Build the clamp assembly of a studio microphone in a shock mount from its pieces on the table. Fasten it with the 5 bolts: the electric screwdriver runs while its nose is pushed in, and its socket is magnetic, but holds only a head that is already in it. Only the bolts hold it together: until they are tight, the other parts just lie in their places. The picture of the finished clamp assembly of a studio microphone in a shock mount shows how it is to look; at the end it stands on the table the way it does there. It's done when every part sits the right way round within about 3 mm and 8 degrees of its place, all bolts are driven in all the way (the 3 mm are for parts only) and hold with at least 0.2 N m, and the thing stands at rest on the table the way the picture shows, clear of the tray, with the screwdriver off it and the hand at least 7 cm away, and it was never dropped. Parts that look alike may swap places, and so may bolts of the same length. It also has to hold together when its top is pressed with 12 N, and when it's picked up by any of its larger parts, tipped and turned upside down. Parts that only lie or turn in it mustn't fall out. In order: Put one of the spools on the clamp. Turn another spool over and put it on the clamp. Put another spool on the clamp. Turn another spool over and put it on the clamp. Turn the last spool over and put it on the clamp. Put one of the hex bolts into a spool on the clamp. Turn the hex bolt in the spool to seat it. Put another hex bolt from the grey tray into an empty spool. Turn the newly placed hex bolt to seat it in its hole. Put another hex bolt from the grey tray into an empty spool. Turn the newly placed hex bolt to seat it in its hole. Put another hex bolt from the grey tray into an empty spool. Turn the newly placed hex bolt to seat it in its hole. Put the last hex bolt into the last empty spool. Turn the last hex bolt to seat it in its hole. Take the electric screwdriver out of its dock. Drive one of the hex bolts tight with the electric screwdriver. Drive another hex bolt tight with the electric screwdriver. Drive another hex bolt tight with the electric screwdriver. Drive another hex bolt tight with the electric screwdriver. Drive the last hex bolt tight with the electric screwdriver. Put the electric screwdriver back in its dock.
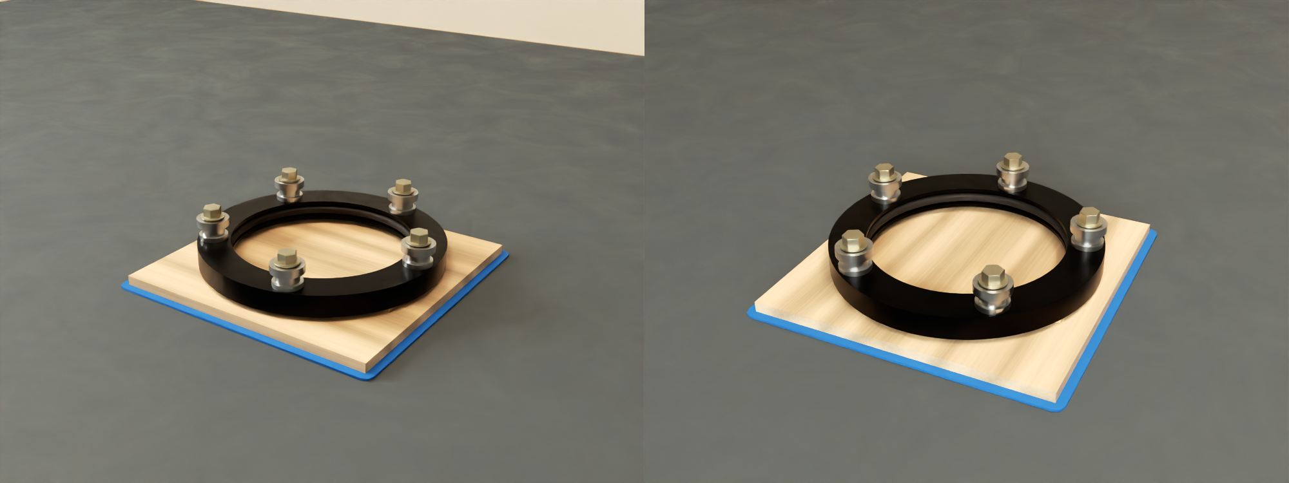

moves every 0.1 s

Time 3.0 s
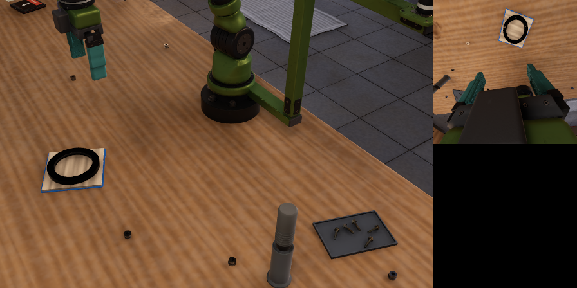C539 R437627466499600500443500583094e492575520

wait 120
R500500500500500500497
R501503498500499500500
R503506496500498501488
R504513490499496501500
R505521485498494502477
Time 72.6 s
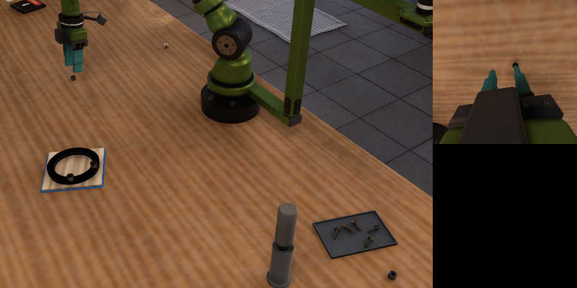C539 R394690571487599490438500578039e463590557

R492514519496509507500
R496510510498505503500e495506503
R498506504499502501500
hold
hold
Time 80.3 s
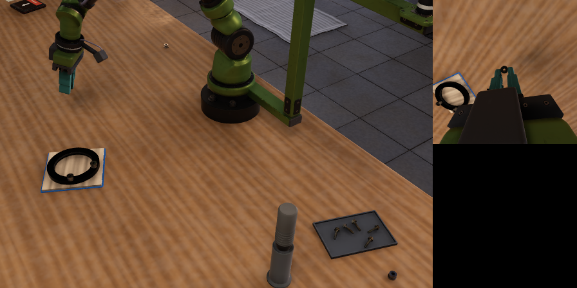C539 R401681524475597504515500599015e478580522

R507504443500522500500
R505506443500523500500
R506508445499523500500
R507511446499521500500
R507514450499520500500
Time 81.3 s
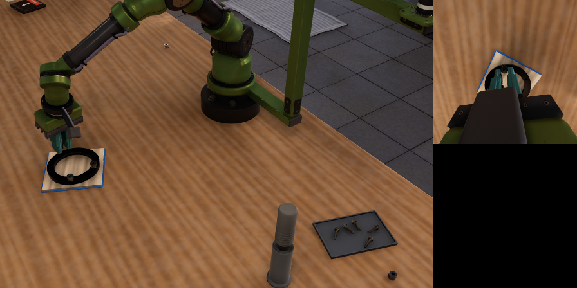C539 R407692479483597516570501571015e480596490

R500502499
hold
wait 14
R500501500
R500501501
R500503501
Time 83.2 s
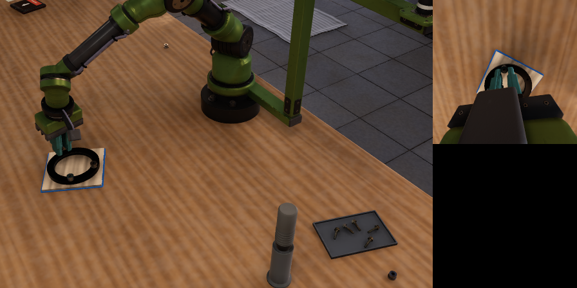C539 R407693479483597517570500571015e479596490

R500505500
R500506500
R500505500
R500503500
R500501500500501501515
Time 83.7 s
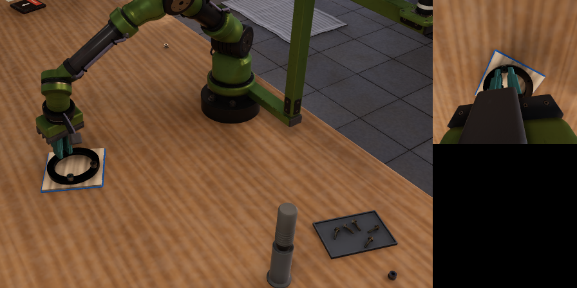C539 R407696479483597517571500571015e479597489

R499500500500501501510
R500500500500500500500
R500500500
hold
hold
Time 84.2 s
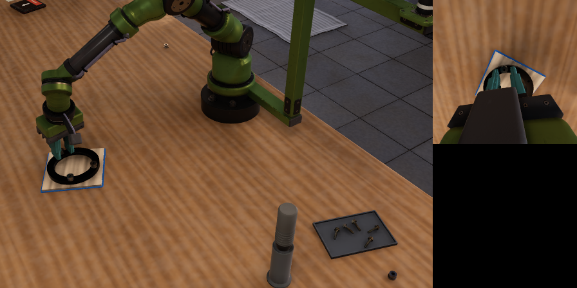C539 R407696479482597517571501571025e479597489

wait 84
R500497500
R501493501
R502488506
R504485513500500500505
R507482521
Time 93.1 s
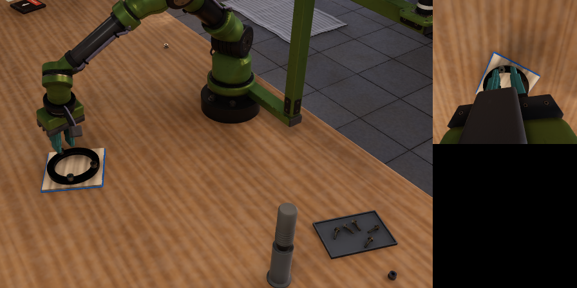C539 R408691482482597517571501571025e481594492

R509481529500501500504
R513482539
R517485546500502499500
R519488550
R519491552501502500504
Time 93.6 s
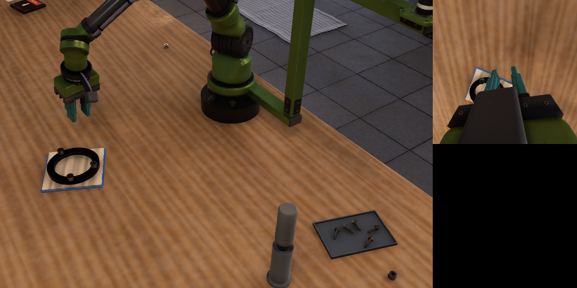C539 R414683501483597517572501569029e488582505

R520494552
R521496552501502500505
R521497552
R520498552500502499500
R520499551
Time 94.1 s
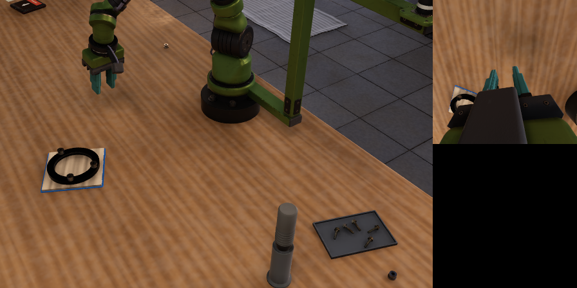C539 R426680532483597517574501567034e495574522

R520499550500502500503
R520500551
R519500553501502500500
R518501552
R518502551501502499500
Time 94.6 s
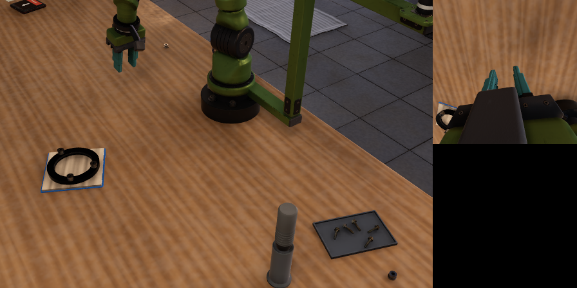C539 R436680559483597518576501565037e501571536

R519502552
R519503553500502500505
R518504553500502500500
R517503553501502500503
R517504553
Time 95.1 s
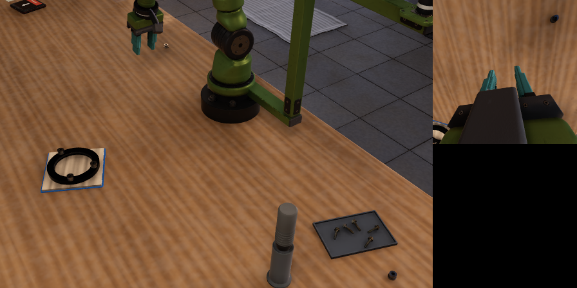C539 R446682588484597518579501562042e496572538

R517506553501501500500
R517509553
R517511552500501500500
R516513546500501500500
R514514539501501500500e479514527
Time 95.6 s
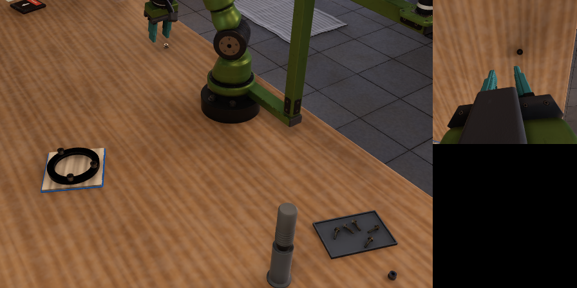C539 R455687615485597519580501560040e482577551

R510514529501501500500
R507512521e483512515
R505510512
R503507505
R501504502e495503501
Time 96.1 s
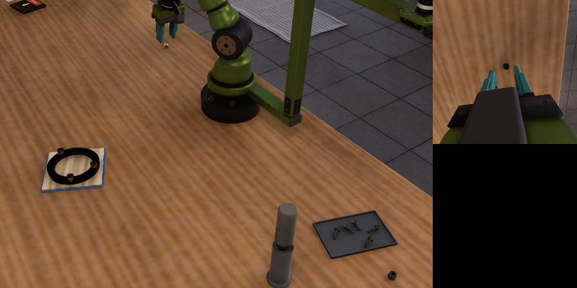C539 R459693625485597519580501560040e475582559

hold
hold
hold
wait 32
R500502500500500500495
R501505499
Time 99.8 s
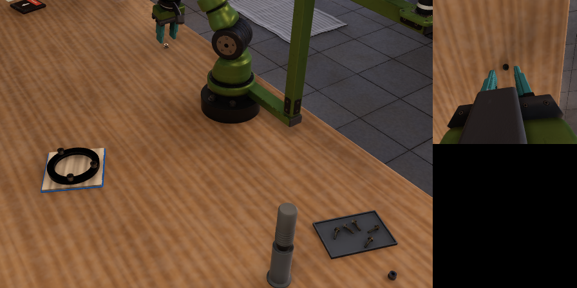C539 R459694625485597520580500560040e474583559

R501510499500500499488e492505503
R501513499
R501513500500500500491e490508505
R500512501
R499509501e492507504
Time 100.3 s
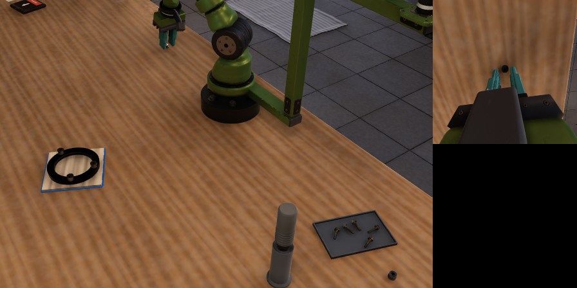C539 R459700625485597520580500560024e469586561

R500505501
R500502500
Re497502499
hold
hold
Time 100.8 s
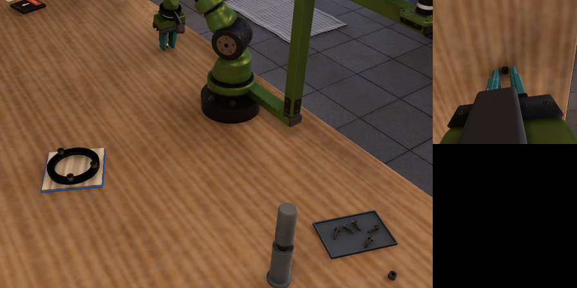C539 R459701625485597520580500560024e467588561

R500500500500500500485
hold
hold
hold
hold
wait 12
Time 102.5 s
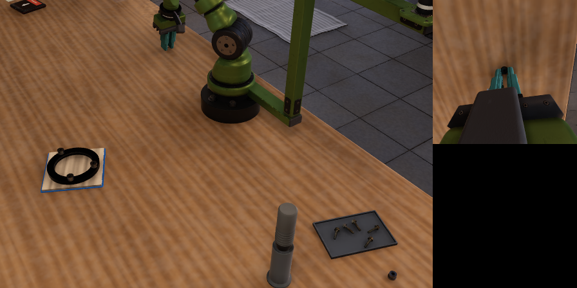C539 R459701625485597520580500560014e468588561

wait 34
R500499499
R500495498499500500500
R499490495498501499500
R498485490496501497500
R494481482493501495500
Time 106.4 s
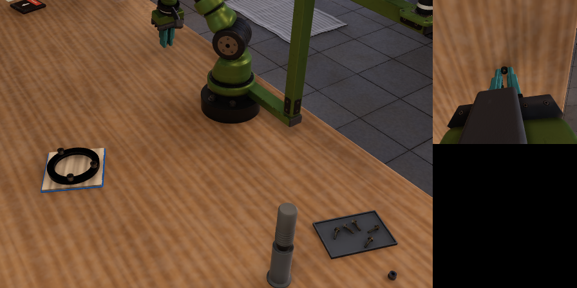C539 R458696622488598516581500559014e468586557

R491477473490502493500
R489477464486502490500
R488479456483503488500
R487483452481503487500
R485487451480503487500
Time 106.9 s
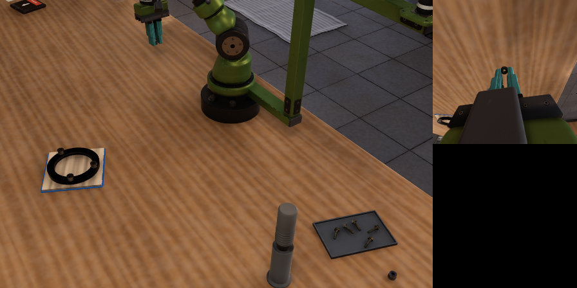C539 R452685600508599488584500555014e465585545

R484492450479503487500
R484496449478504487500
R485499448478504487500
R485501446478504488500e483515501
R484503445478503489500
